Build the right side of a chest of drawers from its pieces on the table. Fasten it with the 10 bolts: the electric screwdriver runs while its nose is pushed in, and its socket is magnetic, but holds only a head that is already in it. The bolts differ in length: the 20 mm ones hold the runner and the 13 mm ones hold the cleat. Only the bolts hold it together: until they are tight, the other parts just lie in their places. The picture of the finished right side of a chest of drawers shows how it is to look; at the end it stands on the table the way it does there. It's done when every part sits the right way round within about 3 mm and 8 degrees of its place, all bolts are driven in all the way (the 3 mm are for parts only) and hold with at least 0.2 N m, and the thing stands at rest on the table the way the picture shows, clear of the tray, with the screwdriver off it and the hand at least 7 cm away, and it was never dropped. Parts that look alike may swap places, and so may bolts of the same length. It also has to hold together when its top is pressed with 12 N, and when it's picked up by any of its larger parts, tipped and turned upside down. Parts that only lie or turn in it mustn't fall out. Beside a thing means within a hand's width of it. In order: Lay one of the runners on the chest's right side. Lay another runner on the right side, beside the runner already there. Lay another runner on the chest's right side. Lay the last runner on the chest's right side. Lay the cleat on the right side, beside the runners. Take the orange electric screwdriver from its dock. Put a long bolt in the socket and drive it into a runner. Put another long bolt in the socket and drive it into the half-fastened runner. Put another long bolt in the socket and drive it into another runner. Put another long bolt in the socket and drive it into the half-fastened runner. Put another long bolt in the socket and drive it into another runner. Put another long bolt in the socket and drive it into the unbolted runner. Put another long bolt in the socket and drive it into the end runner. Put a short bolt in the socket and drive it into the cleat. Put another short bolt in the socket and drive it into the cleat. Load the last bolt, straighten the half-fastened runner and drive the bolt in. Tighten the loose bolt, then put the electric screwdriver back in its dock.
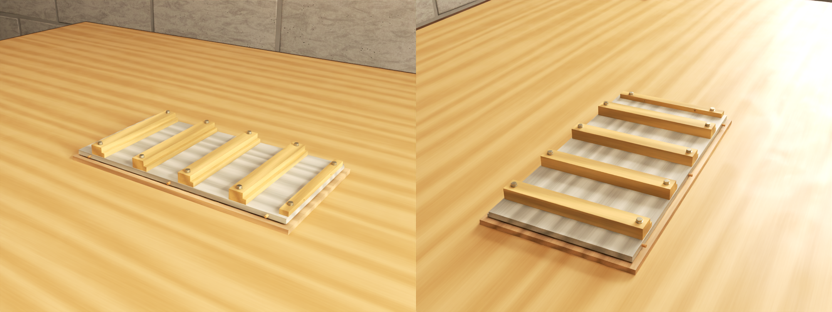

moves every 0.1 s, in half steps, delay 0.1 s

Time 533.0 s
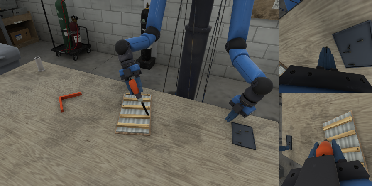C536 R493627428531580448410543512039e515586528 L605656412472595515557529423001e626588482

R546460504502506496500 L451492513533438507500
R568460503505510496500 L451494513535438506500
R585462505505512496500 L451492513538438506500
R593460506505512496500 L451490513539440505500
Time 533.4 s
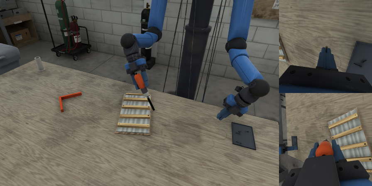C536 R503619429530580448412544518039e519588531 L594654415459589521583546468002e625587480

R595460507505512493500 L451490513542442502500
R593460506505512493500 L453490511545444503500
R593464506506512495500 L452490510547446501500
R586472503503512495500 L450490511548448500500
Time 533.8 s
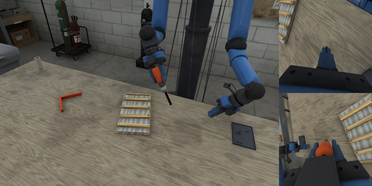C536 R523611430527581448416546529039e525589535 L583652417446580527584549523001e624586479

R578482502503510495500 L453490511550448499500
R560496502 L453490509552450498500
R541506501502502499500 L453490509552454498500
R523510500502502499500 L458492508549460497500
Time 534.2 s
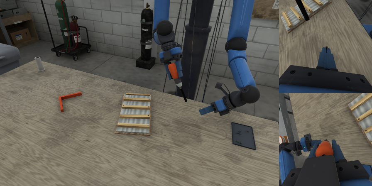C536 R540607430525582449419547536039e529589535 L573650419435569532566530569001e622585476

R509508498 L465494507542466498500
R502504499 L475494504530476499500
L485496504517486499500
L492496503509492498500
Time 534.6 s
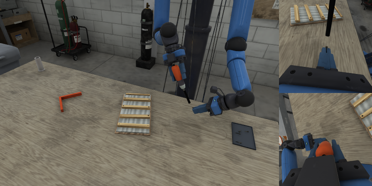C536 R543610430525583449420547537039e529589535 L565649421428560535545503589001e621584474

R501498502
hold
hold
R500498500499500498500
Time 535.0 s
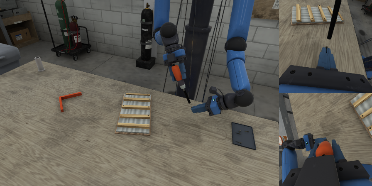C536 R544610430525583449420547537039e529589535 L564648421427559534542500591001e621585474

hold
hold
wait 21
R501500502
R503504500
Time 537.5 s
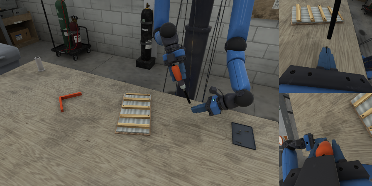C536 R544610430525582449420547537039e529589535 L564649421427559534542500591001e621585474

R506510498
R509514495
R510516497
R509512495
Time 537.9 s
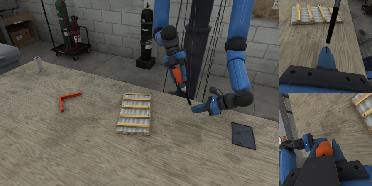C536 R545613429525582449420547537039e530589535 L564649421427559534542500591001e621585474

R506510498
R504508499
R504506499
R504506499
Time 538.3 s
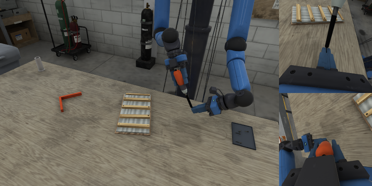C536 R546615428525582449420547537039e530589536 L564649421427559534542500591001e621585474

R506508501
R507510499
R507510499
R504510499
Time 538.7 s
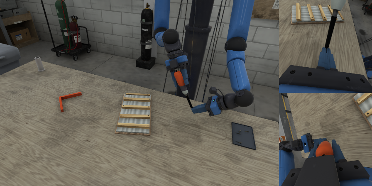C536 R547616428525582449420547537039e530589536 L564649421427560534542500591001e621585474

R504508499
hold
hold
hold
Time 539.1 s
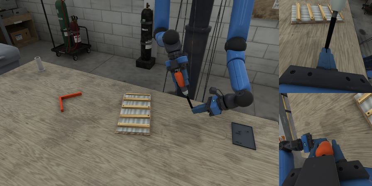C536 R547617428525582449420547537039e530589536 L564649421427560534542499591001e621585474

R500502500
R498498501
R498498501
R500498500
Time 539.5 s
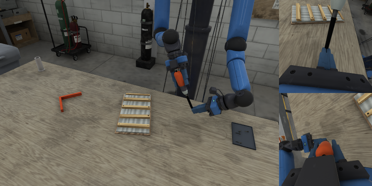C536 R547616428525582449420547537039e530589536 L564649421427560534542500591001e621585474

hold
hold
hold
hold
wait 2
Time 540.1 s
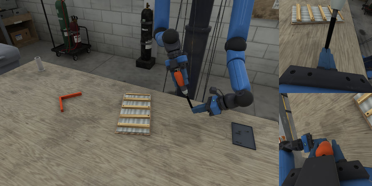C536 R547616428525582449420547537039e530589535 L564649421427559534542500591000e621585474

hold
hold
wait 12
L498498501501500502514
L498498501501500502512
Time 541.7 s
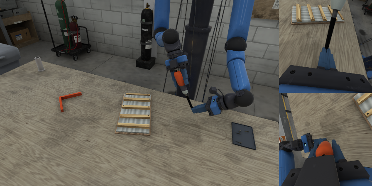C536 R547616428525582449420547537039e530589535 L564649421427559534542500591000e621585474

hold
hold
R498496501 L501498502
R497494502 L506496501
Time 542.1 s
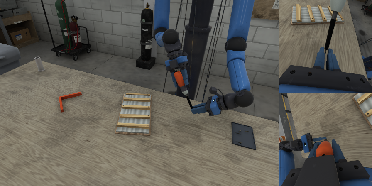C536 R547616428525582449420547537039e530589535 L564649421427559534542499591012e621584474

R495490504 L510496497497502500500
R492488503 L517496492496504501500
R480486503502500503500 L521496488488508501500
R460486501503500508500 L526498485476516501500
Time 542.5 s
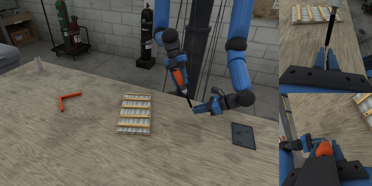C536 R546615429525582449420547537039e530589536 L566648420427559534543501590012e621584473

R438492498503500510500 L528502481461528502500
R418498496504500515500 L528506478451538503500
R404500494506500518500 L528508478447542504500
R397500495509500521500 L530506477444546503500
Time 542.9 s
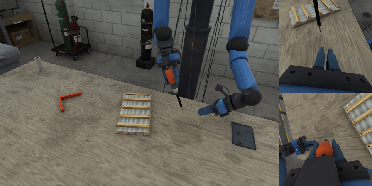C536 R533614428519586452416540538039e528589533 L572648416432567531560525576012e622584473

R394500494507500522500 L531506475444550500500
R394500491507500522500 L531508475446552499500
R395500489509500521500 L530508477448552498500
R391498491509500521500 L530508477449554497500
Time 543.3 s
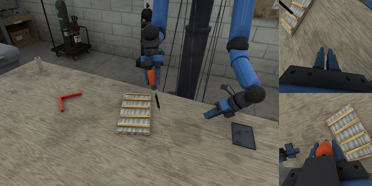C536 R509614427505590457411523540039e523587526 L579650410442578525580550532012e623584472

R393498493508500519500 L531510478454556496500
R397500492509500518500 L531508475455558495500
R408502493509500518500 L533506474455560492500
R424502496507500515500 L533506477457562490500
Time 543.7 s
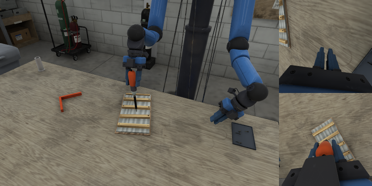C536 R486615424492593464409507540039e517583518 L586652405453587517583550476012e623584472

R446506499504500512500 L531506478460564491500
R473508501 L531506478463564488500
R490506500 L531506478466564486500
R498504501501500502500 L531506475468564485500
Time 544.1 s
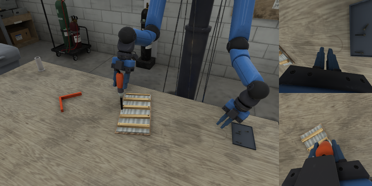C536 R473617424484593468408498540039e513581515 L593654399466594509562529427012e623584472

R501502502 L530506474470566485500
L529506475472568484500
L530506477475568481500
L533504477477568480500
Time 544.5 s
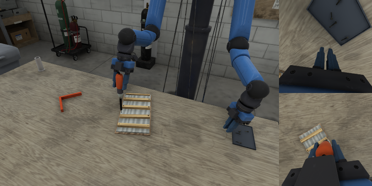C536 R473618424483593469408497540039e513581515 L599655394480598501518504402012e622584472

L531502478480564480500
L528504481482556481500
L523504484488544484500
L514502489491530489500
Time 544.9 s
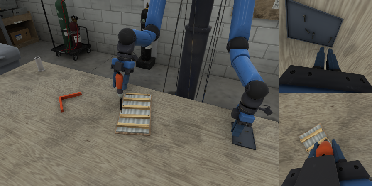C536 R473618424483593468408497540039e513581515 L606656389493599492469490405012e622583471

L508500494495516494500
hold
hold
hold
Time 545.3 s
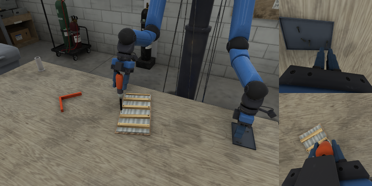C536 R473618424483593468408497540039e513581515 L608657387497599489455489411012e622583471

hold
L500500500
hold
hold
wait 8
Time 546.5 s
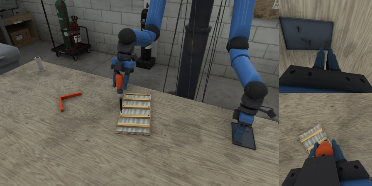C536 R473618424483593468408497540039e513581515 L608657387496599489455489411012e622583471

hold
hold
hold
hold
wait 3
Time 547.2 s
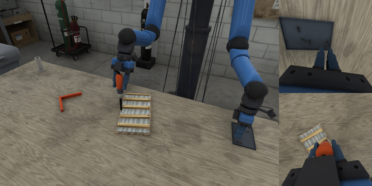C536 R473618424483593468408497540039e513581515 L608657387496599489455489411012e622583471

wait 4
R502496499
R503494495
R504494489500498500500
R506492485
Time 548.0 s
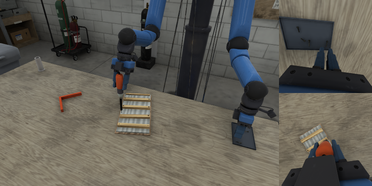C536 R473617423483593468408497540039e513581514 L608657387497599489455489411012e622583471

R508490484498498501500
R507490487498496501500
R505494491
R505494493
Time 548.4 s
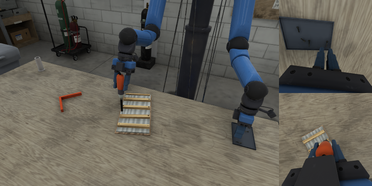C536 R474616420484593468408497538039e513579512 L608657387496599489455489411012e622583471

hold
hold
hold
hold
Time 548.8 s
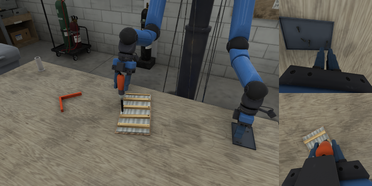C536 R475616419484593468407497538039e513579511 L608657387496599489455489411012e622583471

hold
hold
hold
hold
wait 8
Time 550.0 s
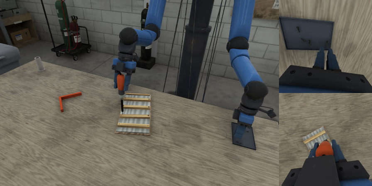C536 R475616419484593468407497538039e513579511 L608657387496599489455489411012e622583471

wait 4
R500498503
R498500504
R497504505
R495508509
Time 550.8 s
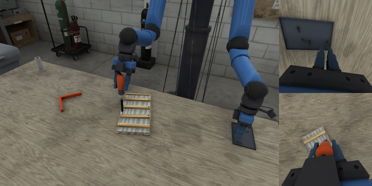C536 R474616419484593468407497538039e513579511 L608657387496599489455489411012e622583471

R494510512
R491508512
R495506509
R497504505
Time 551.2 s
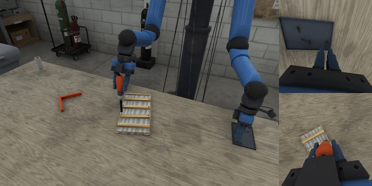C536 R473618421484593468407497538039e513580513 L608657387496599489455489411012e622583471

hold
hold
hold
hold
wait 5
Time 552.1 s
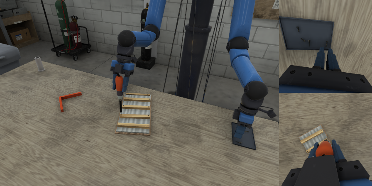C536 R473619422484593468407497538039e513580514 L608657387496599489455489411012e622583471

R500498503
R500502503
R501506504
R501506504
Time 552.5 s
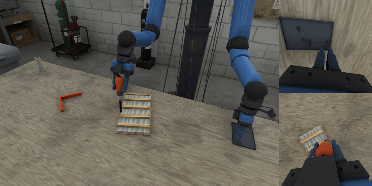C536 R472620422484593468407497538039e513580514 L608657387496599489455489411012e622583471

R501506504
R501508504
R501508504
R500506503
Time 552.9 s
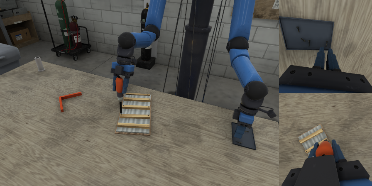C536 R472622423484593467407497538039e513581515 L608657387496599489455489411012e622583471

R498504504
R499504506
hold
hold
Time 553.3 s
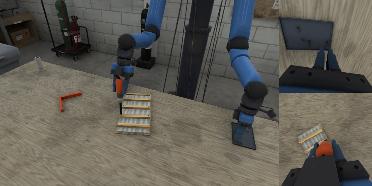C536 R472624423484593466407498538039e513581516 L608657387496599489455489411012e622583471

hold
hold
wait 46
R501502502 L502504499
R500504500 L505510496
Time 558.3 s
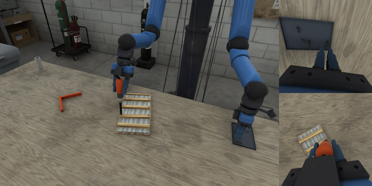C536 R472624423484593466407498538039e513581516 L608657387496599489455489411012e622583471

R502508499 L508518494
R500514497 L508524491
R500514497 L505524491
R500512500502500499500 L502518493
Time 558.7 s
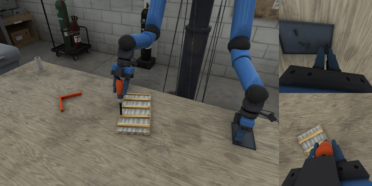C536 R472624423484593467407497538039e513581515 L610662386496599489455489411012e622582469

R500512500 L500514497
L499510498
L498506497
L498504497
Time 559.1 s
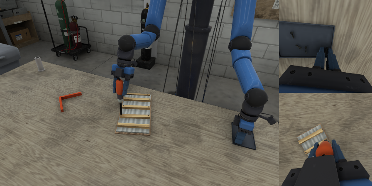C536 R472625422484593467407497538039e513581515 L610665385496599489455489411012e622581467

R500512500 L499502498
hold
hold
L499500498500500500495
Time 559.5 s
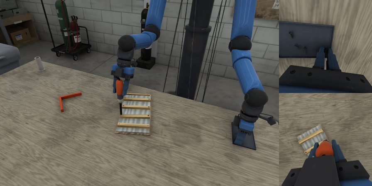C536 R472625422484593467407497538039e513581515 L610665385496599489455489411012e622581466

hold
R500514500
hold
hold
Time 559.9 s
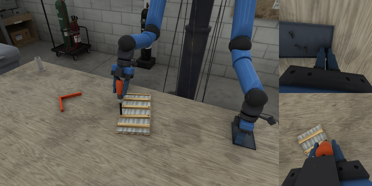C536 R472625422484593467407497538039e513581515 L610665385496599489455488411006e622581466

hold
hold
hold
hold
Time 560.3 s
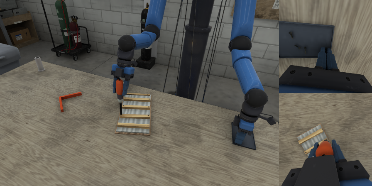C536 R472625422484593467407497538039e513581515 L610665385496599489455488411006e622581466

hold
hold
hold
hold
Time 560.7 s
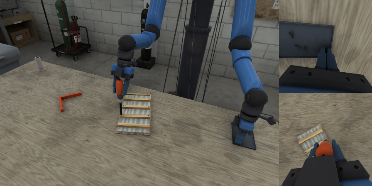C536 R472625422484593467407497538039e513581515 L610665385496599489455488411006e622581466

L500500500
hold
R500516500 L504500502
L508498504
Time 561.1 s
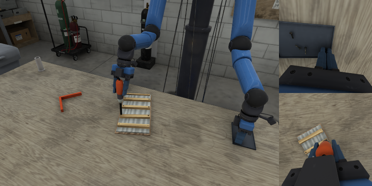C536 R472625422484593467407497538039e513581515 L610665385496599489455488411006e622581466

L505500503
L501502502500500500504
L500504500
R500518500
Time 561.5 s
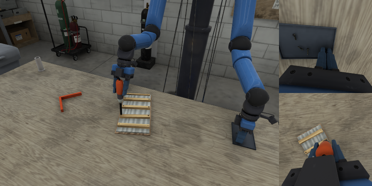C536 R473625422484593467407497538039e513581515 L612664386496599489455488411006e623582468

hold
hold
hold
hold
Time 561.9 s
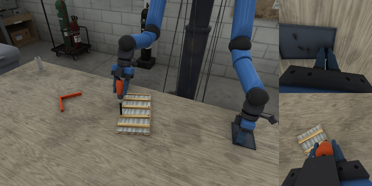C536 R473625423483593467407497538039e513581515 L612665386496599489455488411010e623582468

hold
L499500498502500499500
R500520500 L497500500504500499500
L494500499508500497500
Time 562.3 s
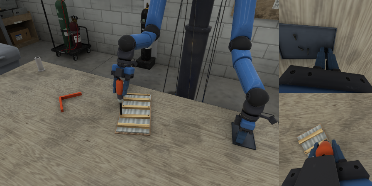C536 R473625422484593467407497538039e513581515 L612664386496599490455489411010e623582468

L494502499512500496500
L493502501515500493500
L494504499512500496500
R500522500 L496506498508500497500
